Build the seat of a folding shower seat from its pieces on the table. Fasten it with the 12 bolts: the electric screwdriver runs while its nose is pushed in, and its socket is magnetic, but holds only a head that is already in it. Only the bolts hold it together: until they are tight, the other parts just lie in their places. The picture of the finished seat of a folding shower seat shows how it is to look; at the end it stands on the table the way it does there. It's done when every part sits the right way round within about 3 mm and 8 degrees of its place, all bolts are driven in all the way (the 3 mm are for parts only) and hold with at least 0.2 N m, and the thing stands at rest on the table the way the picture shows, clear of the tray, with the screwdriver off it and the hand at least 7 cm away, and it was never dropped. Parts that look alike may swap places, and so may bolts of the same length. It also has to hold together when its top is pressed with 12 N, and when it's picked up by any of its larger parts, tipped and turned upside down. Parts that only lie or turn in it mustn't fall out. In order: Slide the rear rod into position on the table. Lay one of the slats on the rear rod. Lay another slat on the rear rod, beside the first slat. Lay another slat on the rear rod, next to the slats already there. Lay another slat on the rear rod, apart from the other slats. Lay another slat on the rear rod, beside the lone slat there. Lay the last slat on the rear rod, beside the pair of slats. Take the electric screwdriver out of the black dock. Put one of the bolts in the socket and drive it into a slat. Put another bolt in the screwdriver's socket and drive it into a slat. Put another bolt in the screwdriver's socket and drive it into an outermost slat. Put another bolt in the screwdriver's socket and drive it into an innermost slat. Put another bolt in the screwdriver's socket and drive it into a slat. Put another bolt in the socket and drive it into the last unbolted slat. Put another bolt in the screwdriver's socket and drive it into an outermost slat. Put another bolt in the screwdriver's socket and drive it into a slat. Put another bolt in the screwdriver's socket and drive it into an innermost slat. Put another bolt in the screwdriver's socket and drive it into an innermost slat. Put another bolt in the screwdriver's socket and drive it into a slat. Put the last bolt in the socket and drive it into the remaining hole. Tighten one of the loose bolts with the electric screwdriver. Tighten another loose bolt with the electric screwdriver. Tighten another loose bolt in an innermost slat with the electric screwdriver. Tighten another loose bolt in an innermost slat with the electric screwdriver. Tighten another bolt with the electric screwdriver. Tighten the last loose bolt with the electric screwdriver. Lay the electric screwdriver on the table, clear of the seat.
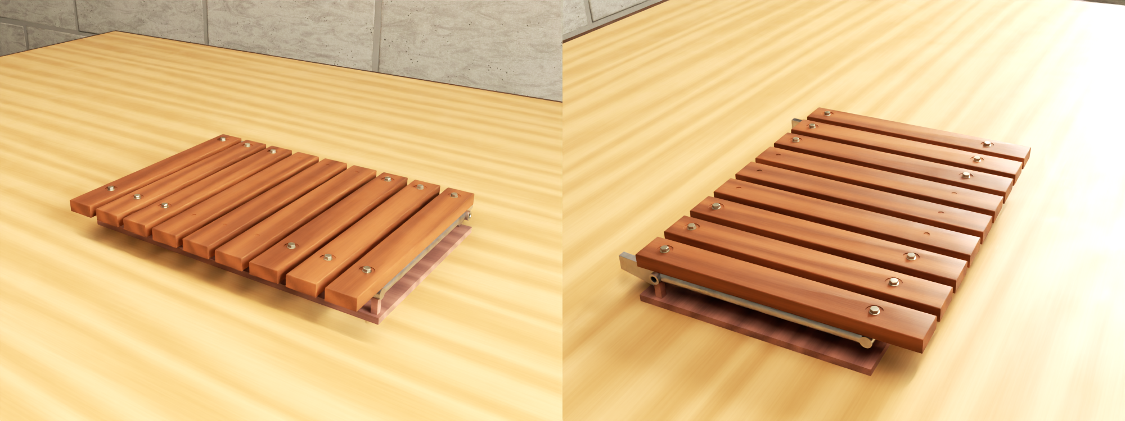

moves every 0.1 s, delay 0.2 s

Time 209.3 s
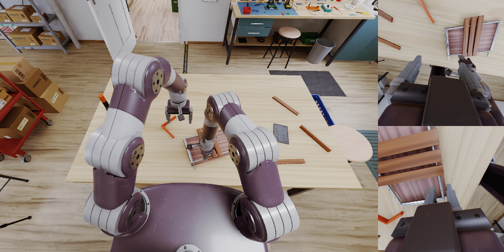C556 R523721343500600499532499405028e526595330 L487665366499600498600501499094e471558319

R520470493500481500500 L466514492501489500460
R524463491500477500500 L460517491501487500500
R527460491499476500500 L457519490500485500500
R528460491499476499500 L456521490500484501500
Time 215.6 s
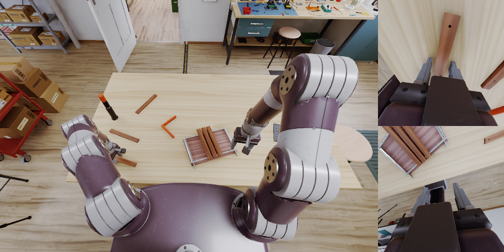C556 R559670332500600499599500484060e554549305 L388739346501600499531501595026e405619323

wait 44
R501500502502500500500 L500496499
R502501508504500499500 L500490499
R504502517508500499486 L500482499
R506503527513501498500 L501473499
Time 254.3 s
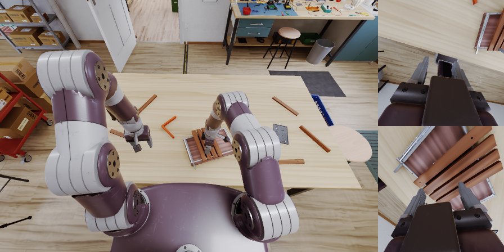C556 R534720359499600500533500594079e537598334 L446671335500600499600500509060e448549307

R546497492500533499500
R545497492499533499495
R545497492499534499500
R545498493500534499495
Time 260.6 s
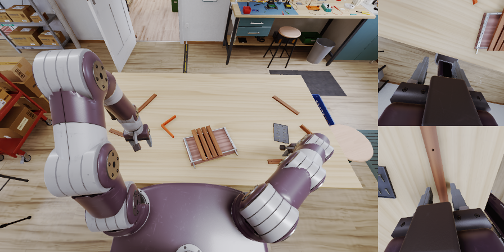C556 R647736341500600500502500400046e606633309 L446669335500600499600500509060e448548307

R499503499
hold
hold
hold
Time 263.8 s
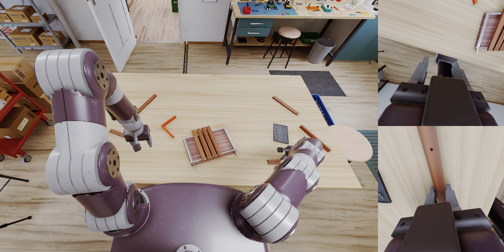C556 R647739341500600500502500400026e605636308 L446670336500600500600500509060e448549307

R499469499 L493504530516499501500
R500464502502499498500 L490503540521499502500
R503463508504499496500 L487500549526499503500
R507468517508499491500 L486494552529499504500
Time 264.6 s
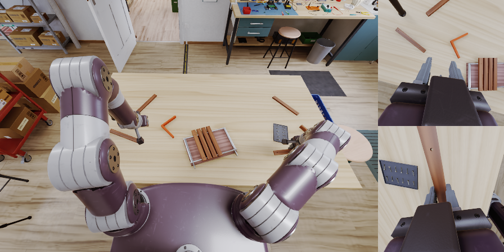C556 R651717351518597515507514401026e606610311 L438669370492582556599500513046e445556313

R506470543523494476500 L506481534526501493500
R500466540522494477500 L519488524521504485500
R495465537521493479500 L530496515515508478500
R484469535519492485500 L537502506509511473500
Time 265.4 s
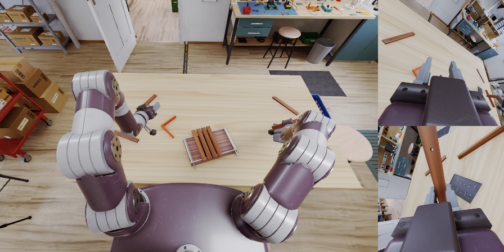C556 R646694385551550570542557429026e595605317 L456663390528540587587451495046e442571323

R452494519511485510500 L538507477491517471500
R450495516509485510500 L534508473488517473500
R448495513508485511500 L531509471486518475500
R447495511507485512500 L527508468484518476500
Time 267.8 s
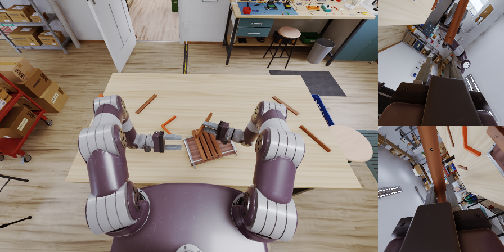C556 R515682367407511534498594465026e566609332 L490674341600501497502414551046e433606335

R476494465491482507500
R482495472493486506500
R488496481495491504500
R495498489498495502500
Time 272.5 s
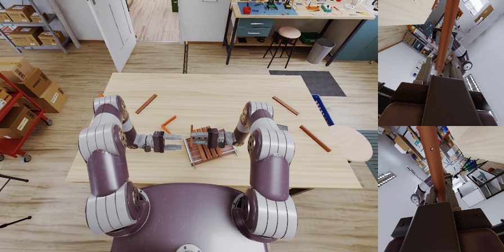C556 R502679350400502503500586450026e558611334 L491674341600501497502414551046e434605335

L520499501500501499500
L518499500
L514499499500500499500
R500499499 L509499498
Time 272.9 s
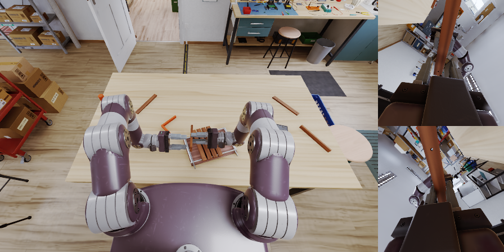C556 R502679350400502503500586450026e558611334 L498674341600499495502414551046e441606337

L504500498
L501500499
hold
L500499499
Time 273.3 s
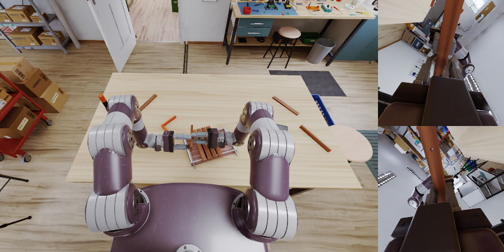C556 R502679350400502503500586450026e558611334 L502674341600498495501414551046e443607337

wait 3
L500499499500500500495
hold
hold
L500499499501500500495
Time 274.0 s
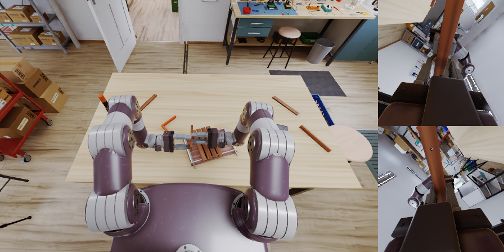C556 R502679350400502503500586450026e558611334 L502674341600498495501414551041e444607337

hold
L500499499500500500495
hold
L500500499500500500495
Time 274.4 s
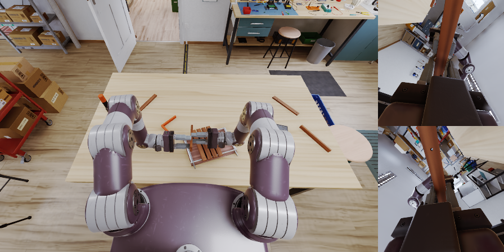C556 R502679350400502503500586450026e558611334 L502674341600499495501414550031e444607337

hold
L500499499500500500495
hold
L500499499500500500495
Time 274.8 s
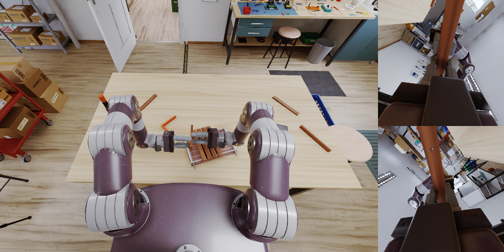C556 R502679350400502503500586449026e558611334 L502674341600499495501414551026e444607337

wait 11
R500499499500500500518
hold
hold
hold
R501499499500500500506
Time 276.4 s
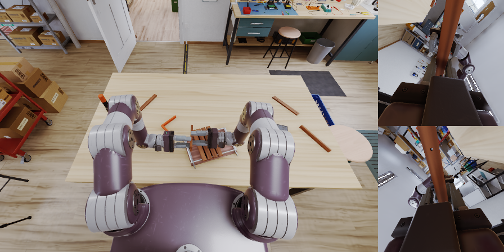C556 R502679350400502503500586449044e558611334 L502674341600499495501414551026e444607337

R506499499
R512500499501500500500
R518500502503502499500 L497499499
R522499506506505497510 L495500500501499501500
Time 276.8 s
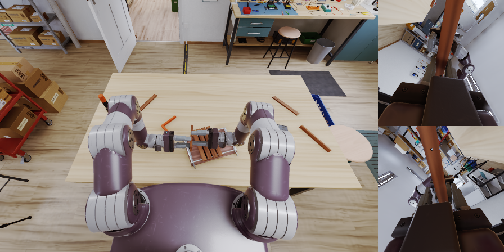C556 R504679350400502503500586449050e561611334 L502674341600499495501414551026e444607337

R522497513510508494500 L497502505503498502500
R518496521515512491500 L500505511507495504500
R513493530520516489500 L505507520511491507500
R510490535523518488500 L511507528515488509500
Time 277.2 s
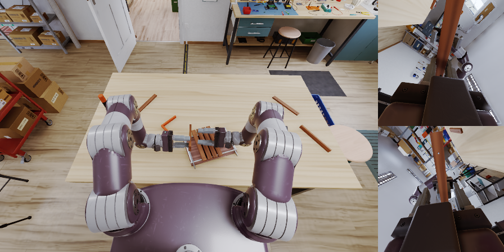C556 R513679355401507514501592460060e567606332 L501675343600501498502412548026e442606337

R511489535523519486500 L518508534518485511500
R515489534522519483500 L522509538521483513500
R520489532521518481500 L520507541522482516500
R524490529519518479500 L515506541521482518500
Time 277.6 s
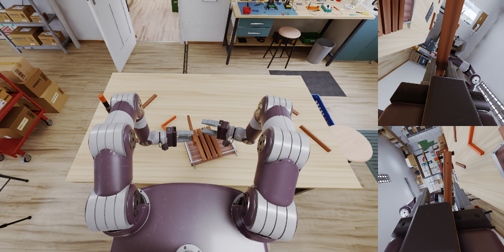C556 R518675369410515540512599488060e567599330 L506678355598511515507405530026e448604337

R527489528517518477500 L510507540519482520500
R529489526515518475500 L505508540518482521500
R533489521513517474500 L501509537516483523500
R536490516510516472500 L497509534514483525500
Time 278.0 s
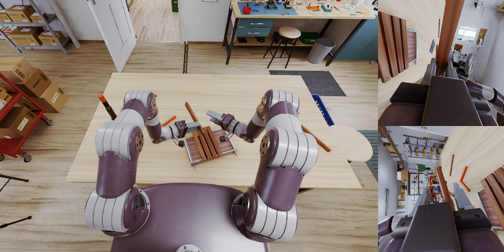C556 R530670384434526571547588510060e564587326 L513683376583528548532405500026e463599335

R539490513507516471500 L492508530511484527500
R541491508505516470500 L490509525508485527500
R543490503502516470500 L491514515501488525500
R544491497498515470500e493478491 L494520503494491523500
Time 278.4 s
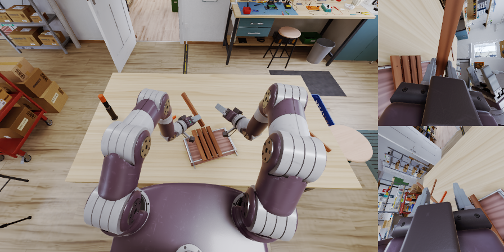C556 R545667390462535586577563508060e562580322 L512687389560541569561421493026e472596333

R540494490493513472500 L500525487486495519500
R533499483488510476500 L505529474480498514500
R522505473482507482500 L506531463475501512500
R510510465477504488500 L505529456472502511500
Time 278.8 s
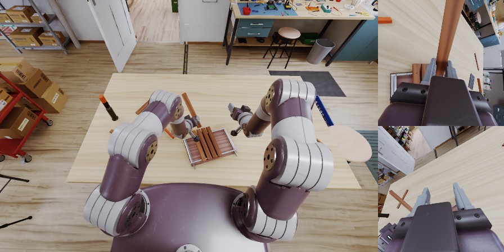C556 R565665388502549587597519487060e559570316 L510700389532566568585449509026e483595329

R496515458473500496500 L502525451471501512500
R487516453470499503500 L500520450471501512500
R485513449470499505500 L497516453473500513500
R485509446471498505500 L493513458476500513500
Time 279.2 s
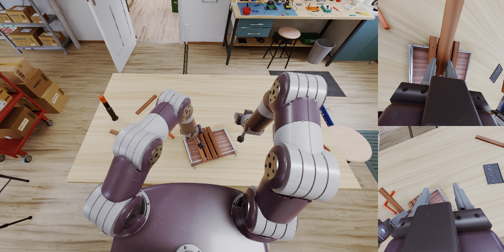C556 R568671372512575565598501481060e556561311 L512712370518592534593472525026e489594327

R485504446472498505500 L493515465482500510500
R486500447473499504500 L495518476488500507500
R488496452476499503500 L495520487494500504500
R489494460480499503500 L497519495498500501500
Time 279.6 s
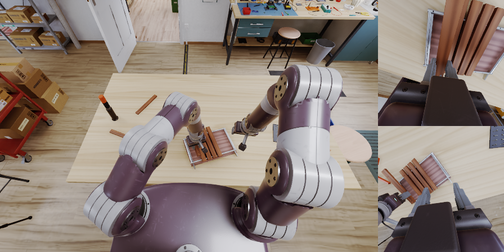C556 R562674349505596528599500483060e554553306 L509719353502600503595498530026e493599327

R492495471486500503500 L498515498
R494496481491500502500 L499509500e502508504
R497497490e499500497
R499499497498500500500
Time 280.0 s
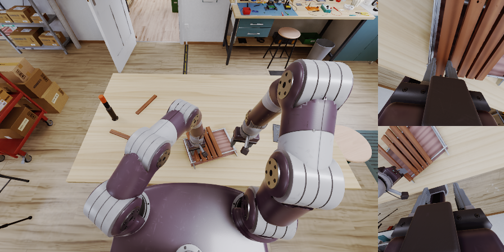C556 R558672334500600503599501484060e554550305 L509727351499600499595501530026e494605328

R499499498 L499499498
hold
hold
hold
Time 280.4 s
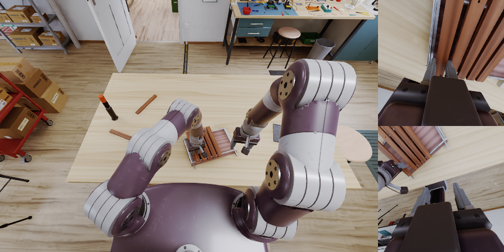C556 R558671332500600500599500484060e553550304 L508726351499600499595501530026e494605328

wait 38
L500500500
L500503499
L499506499
L499509499
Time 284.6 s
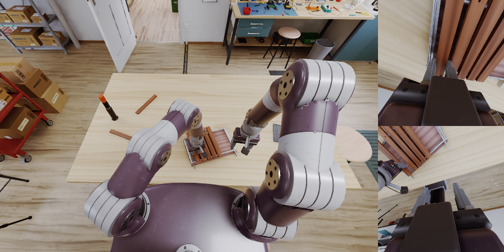C556 R558671332500600500599500484060e553550304 L509727351499600499595501530026e494606328

L500510499
L500508499
L499504499
L499502499
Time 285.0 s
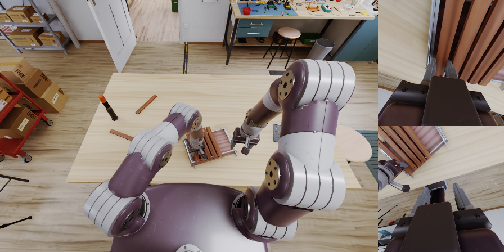C556 R558671332500600500599500484060e553550304 L509731351499600499595501530026e494609329

hold
hold
L499499499500500500514
L499499499500500500505
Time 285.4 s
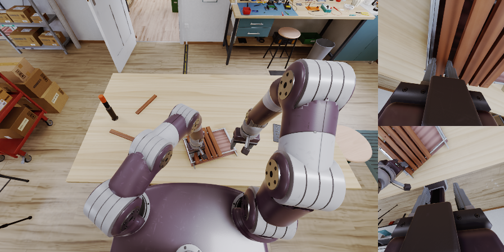C556 R558671332500600500599500484060e553550304 L509733351499600499595501530026e494611329

hold
L500499499500500500495
hold
L499499499500500500496
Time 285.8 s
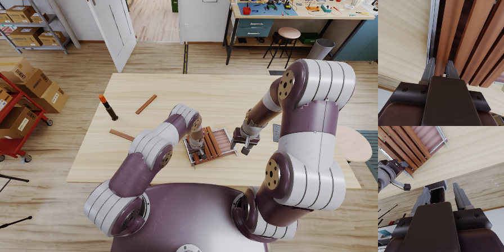C556 R558671332500600500599500484060e553550304 L509733351499600499595501530031e494611329

hold
hold
L499498500
L500494500
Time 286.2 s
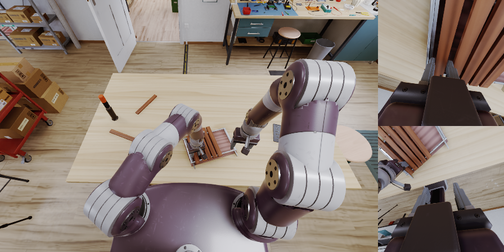C556 R558671332500600500599500484060e553550304 L509732351499600499595501530031e494611329

L499490500500502500500
L498487500500506500500
L496488502500515500500
L493494505500529500500
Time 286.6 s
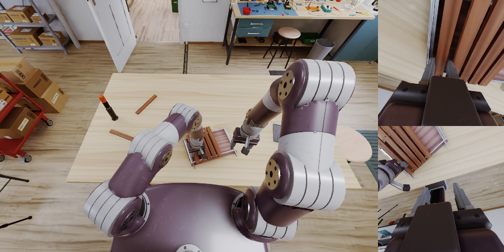C556 R558671332500600500599500484060e553550304 L509730351499600499596501527031e494607329

L490498507500539500500
L488499507500542500500
L488499508500544500540
L488500509500545500540
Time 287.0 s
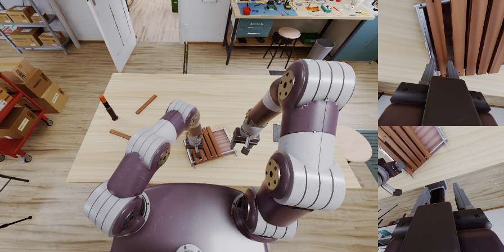C556 R558671332500600500599500484060e553550304 L506727353499600499599501488031e492606330

L488502509500544500540
L489502508501544500525
L490503507501539500500
L493507505500529500500
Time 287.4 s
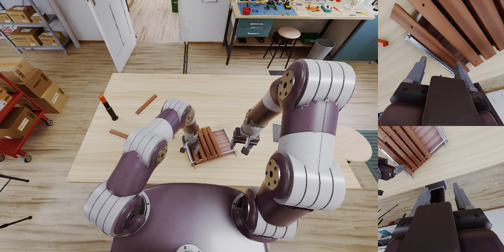C556 R558671332500600500599500484060e553550304 L501728358500600498570499428078e488607332

L497508503500517500500
L500507502501507500500
L502505500
L505501500
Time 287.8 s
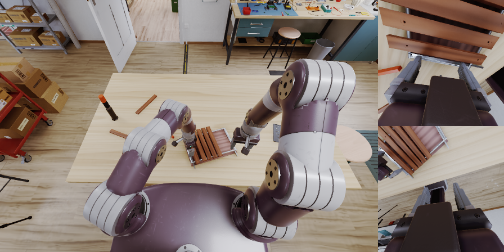C556 R558671332500600500599500484060e553550303 L499731360500600498531498405094e486610334

L505500500
L504500500
L503500501
L502499501500500500500
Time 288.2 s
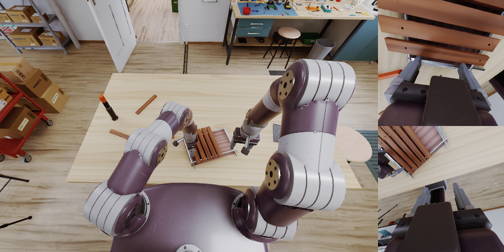C556 R558671332500600500599500484060e553550304 L500732361499600499529499404094e487613333

L501499500
hold
hold
hold
